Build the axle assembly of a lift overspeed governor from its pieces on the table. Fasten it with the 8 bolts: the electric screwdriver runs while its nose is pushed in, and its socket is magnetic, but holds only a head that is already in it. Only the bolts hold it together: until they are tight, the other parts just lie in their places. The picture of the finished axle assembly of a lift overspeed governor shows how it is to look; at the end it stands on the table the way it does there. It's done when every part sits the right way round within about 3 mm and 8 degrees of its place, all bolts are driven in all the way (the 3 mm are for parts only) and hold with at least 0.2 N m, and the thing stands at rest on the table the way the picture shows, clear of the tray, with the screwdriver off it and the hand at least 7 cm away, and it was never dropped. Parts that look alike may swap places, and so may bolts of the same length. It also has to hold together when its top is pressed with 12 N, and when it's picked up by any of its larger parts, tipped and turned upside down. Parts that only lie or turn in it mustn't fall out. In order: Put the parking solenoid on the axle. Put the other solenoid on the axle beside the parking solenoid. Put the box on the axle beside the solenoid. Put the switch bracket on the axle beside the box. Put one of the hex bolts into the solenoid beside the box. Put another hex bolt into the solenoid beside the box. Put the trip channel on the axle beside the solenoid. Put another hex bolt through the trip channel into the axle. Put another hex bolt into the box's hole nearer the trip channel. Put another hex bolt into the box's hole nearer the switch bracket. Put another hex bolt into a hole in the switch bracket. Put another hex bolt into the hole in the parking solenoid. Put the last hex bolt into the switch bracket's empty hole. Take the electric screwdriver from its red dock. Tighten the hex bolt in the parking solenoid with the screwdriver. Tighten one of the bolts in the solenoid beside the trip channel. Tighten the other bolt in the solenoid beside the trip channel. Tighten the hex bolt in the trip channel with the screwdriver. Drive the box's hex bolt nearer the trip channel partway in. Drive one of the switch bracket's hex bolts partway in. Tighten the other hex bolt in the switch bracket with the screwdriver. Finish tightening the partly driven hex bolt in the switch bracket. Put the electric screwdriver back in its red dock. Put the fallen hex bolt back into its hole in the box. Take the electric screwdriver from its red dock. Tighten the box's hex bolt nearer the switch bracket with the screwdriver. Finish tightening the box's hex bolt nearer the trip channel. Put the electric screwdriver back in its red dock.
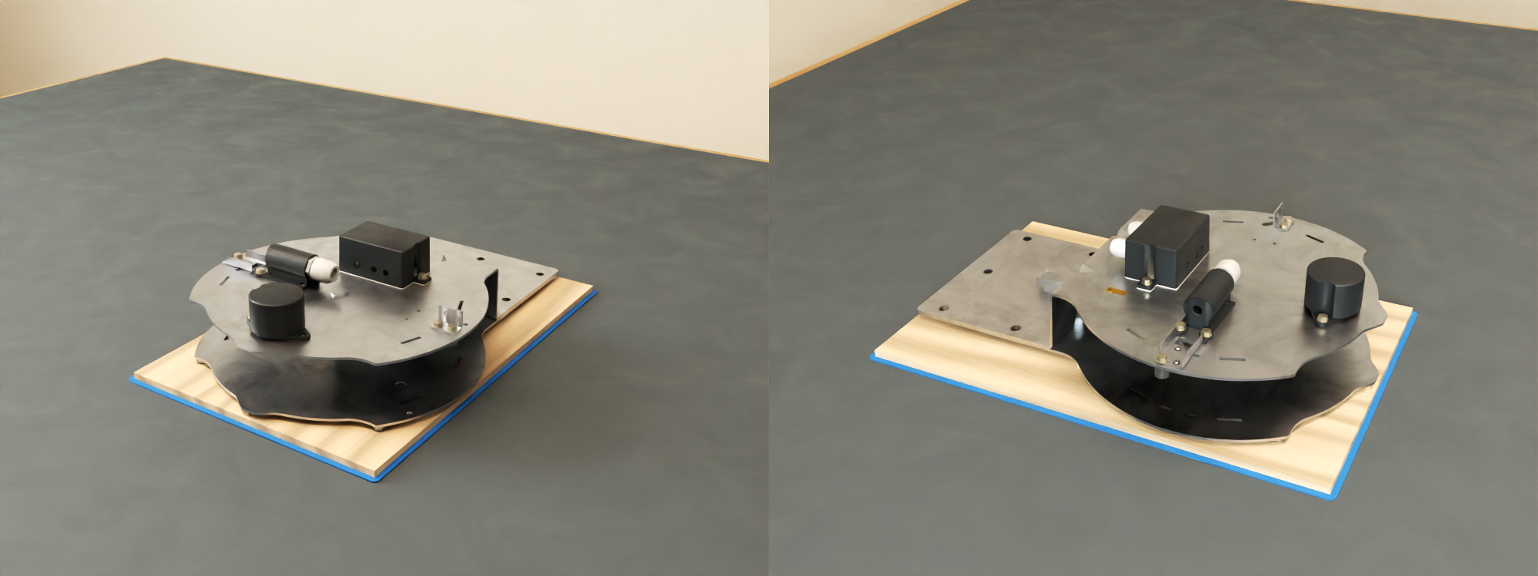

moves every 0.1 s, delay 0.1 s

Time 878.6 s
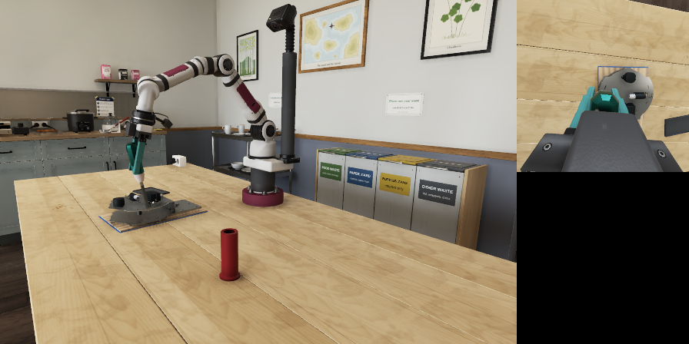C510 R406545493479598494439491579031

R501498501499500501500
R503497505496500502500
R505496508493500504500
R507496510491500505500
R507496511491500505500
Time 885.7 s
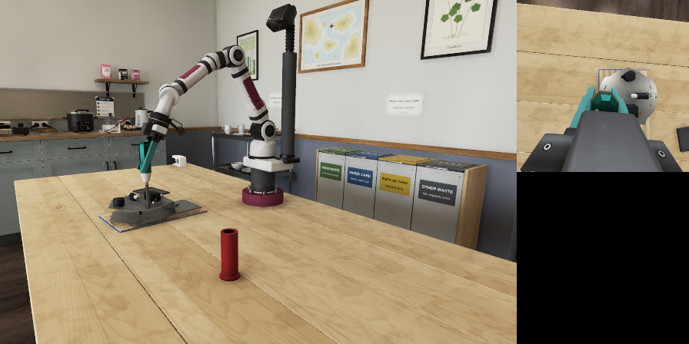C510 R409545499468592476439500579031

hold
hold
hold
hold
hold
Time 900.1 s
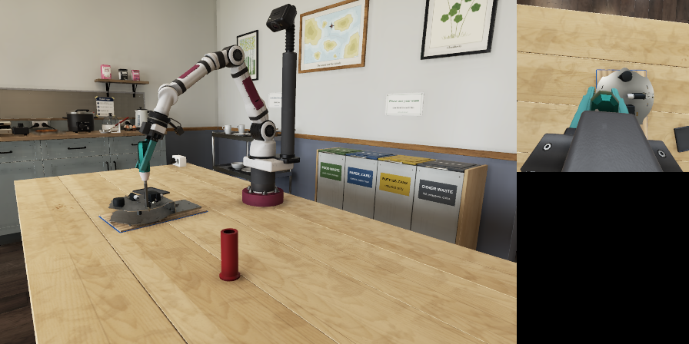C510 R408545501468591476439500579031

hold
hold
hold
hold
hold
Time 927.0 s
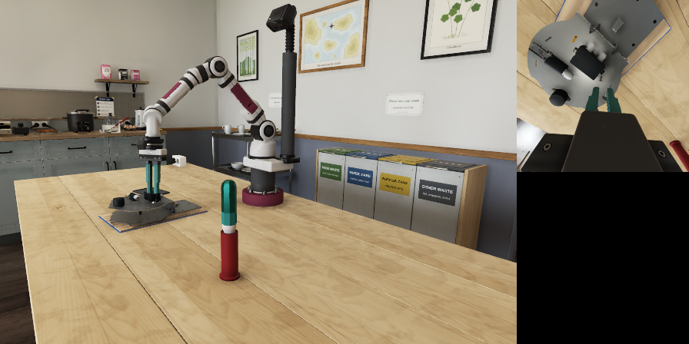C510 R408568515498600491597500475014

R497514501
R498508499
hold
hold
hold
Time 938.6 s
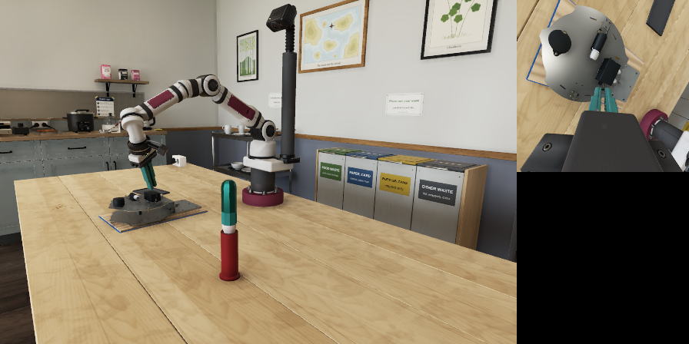C510 R410563516504589546534455583006

R501497502513471488500
R501497502514472487500
R500498502514472487500
R501499502515472486500
R501500502516473486500
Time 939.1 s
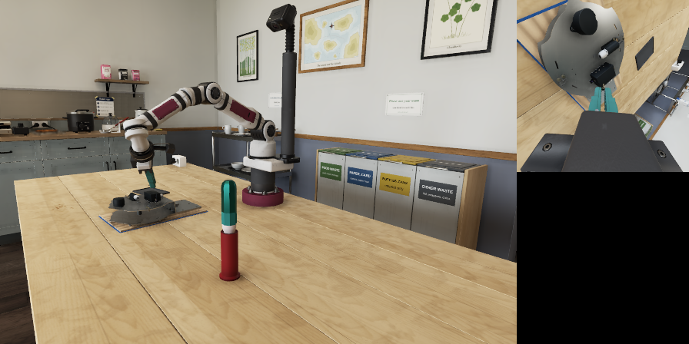C510 R411562517493575565478435573006

R501500502517474486500
R501500501517475486500
R501501502518476485500
R500501502519476485500
R501502502520477485500
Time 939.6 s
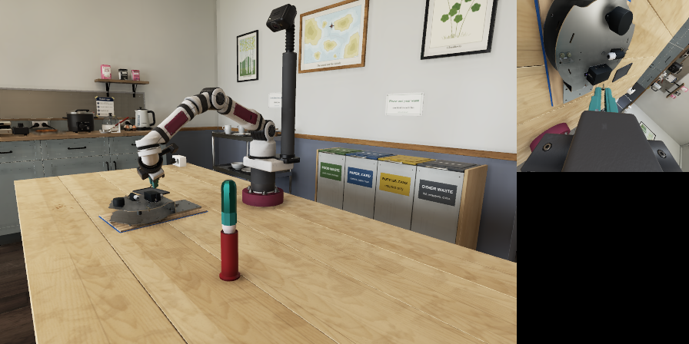C510 R412562519476557578434431530006

R500503502521477485500
R500504502522478486500
R501505502522479486500
R502505502523481486500
R502506501524482486500
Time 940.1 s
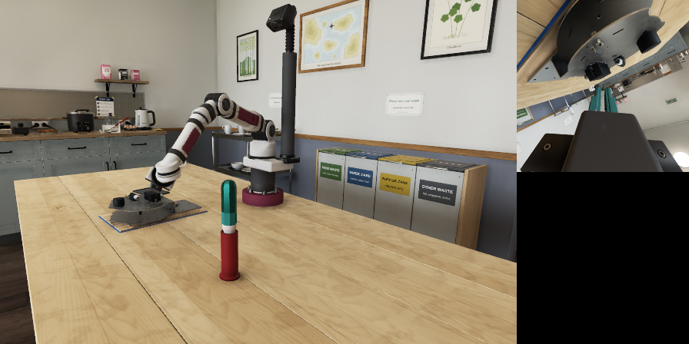C510 R413563521455535582416452474006

R501508501525483487500
R501509501524484489500
R501508501520487491500
R501508501516491493500
R500509502511495495500
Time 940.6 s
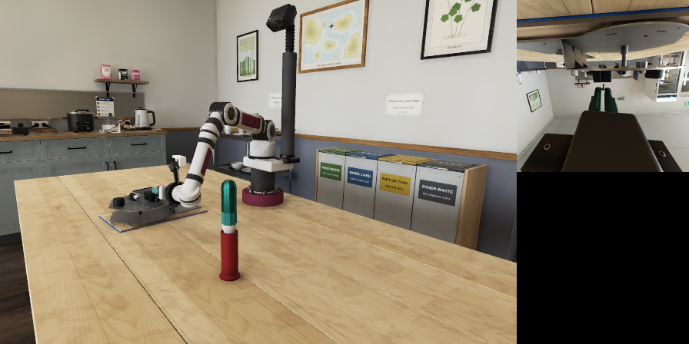C510 R413566522438514577422488439006

R498510502506497497500
R498509502
R499507501
R500505501
hold
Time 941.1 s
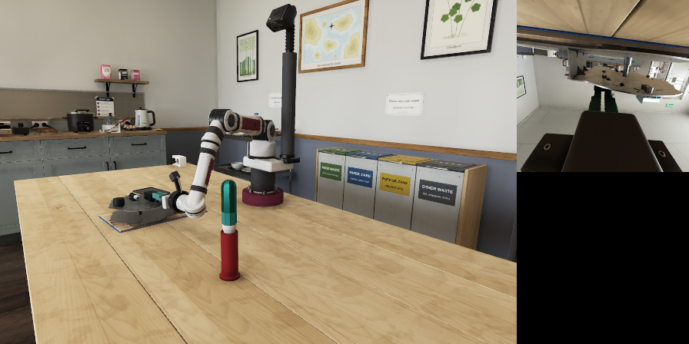C510 R412570523433508574426502433006

R500500500
hold
hold
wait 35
R500501500
hold
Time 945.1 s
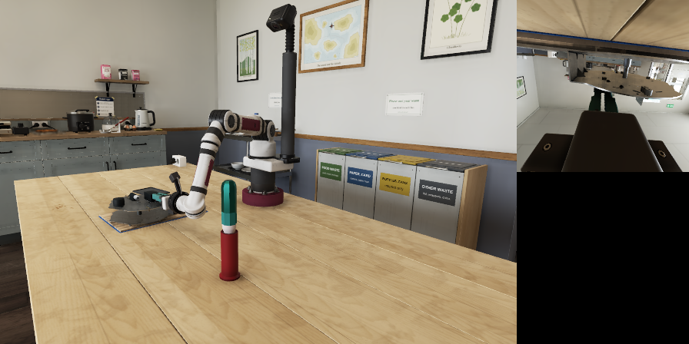C510 R412571523433508574426502433006

R500502500
R500502500
R500502500
R500502500
R500502500
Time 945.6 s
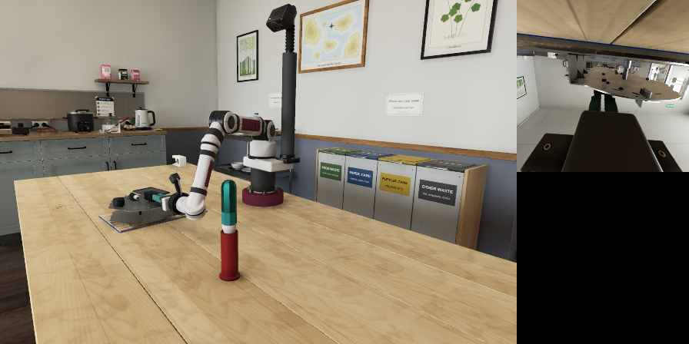C510 R412571523433508574426502433006

hold
hold
R499500500
hold
hold
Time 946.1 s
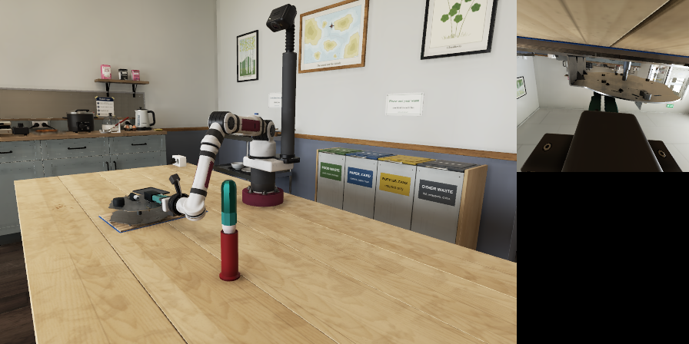C510 R412572523433508574426502433006

hold
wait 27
R500500501
hold
R500500501
hold
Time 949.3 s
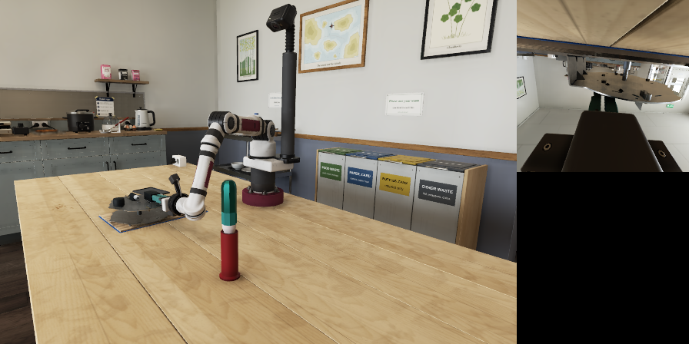C510 R412572523433508574426502433006

hold
hold
hold
hold
hold
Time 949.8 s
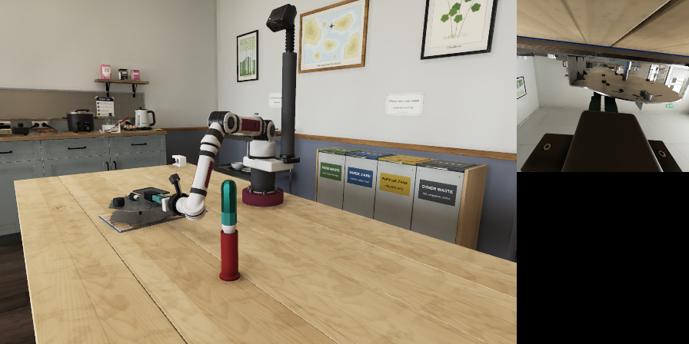C510 R412572524433508574426502433006

hold
hold
hold
hold
hold
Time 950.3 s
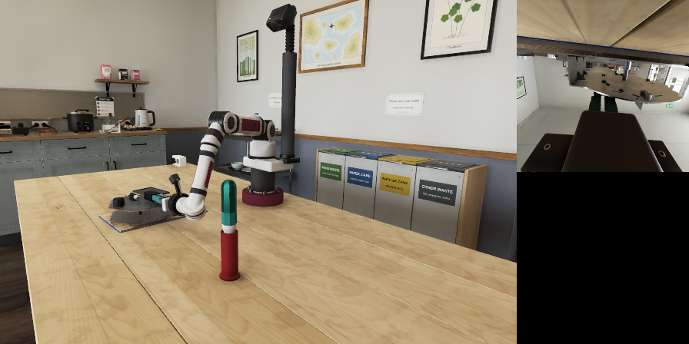C510 R412572524433508574426502433006

R500501500
R500502500
R500503500
hold
R500501500500500500504
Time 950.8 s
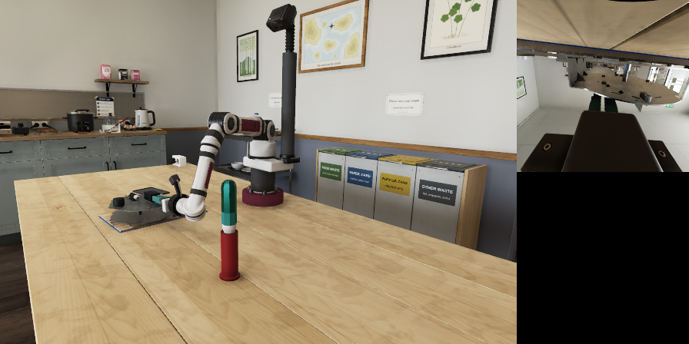C510 R412573524433508574426502433006

hold
hold
hold
hold
hold
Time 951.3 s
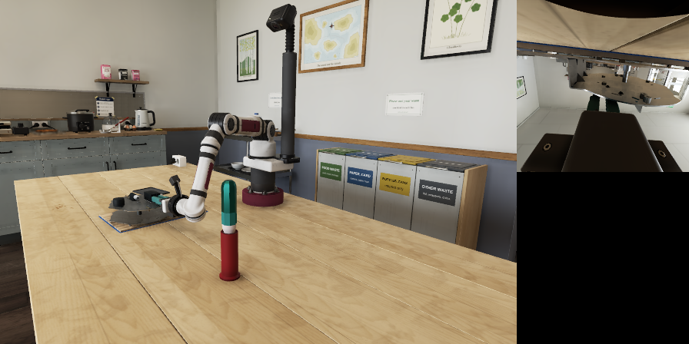C510 R412573524433508574426502433010

hold
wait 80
R500498500
R501493499
R503487497498500499500
R505481495495500498500
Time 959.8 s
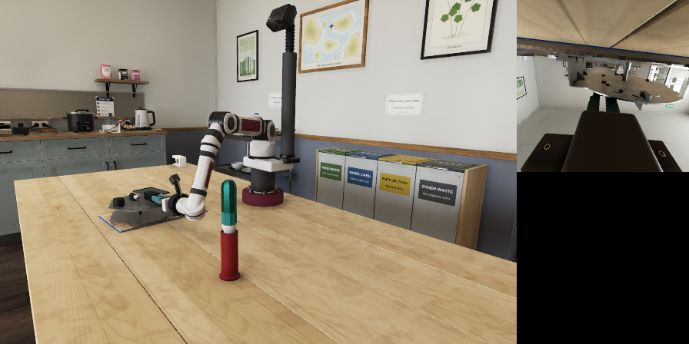C510 R412572524433508574426502433010

R508475490489501495500
R513470482481502492500
R518468474475503489540
R523469469473504488500
R525472466473505487500
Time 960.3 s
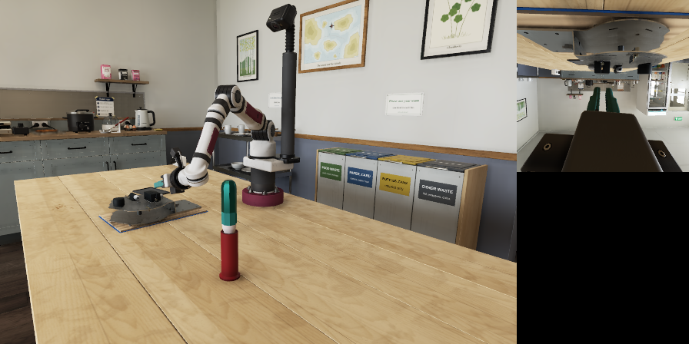C510 R418558516437534569425492435011

R526474464474506487500
R526477462474507487500
R527480460475508486500
R528482458476508486500
R528484457477508486500
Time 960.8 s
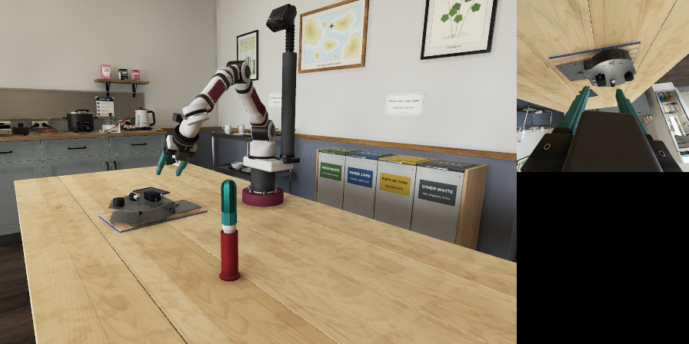C510 R432546497456576548415483450050

R527485457477508485500
R527485457477508485500
R528485457476508485500
R528486457474508484500
R528487457475509486500
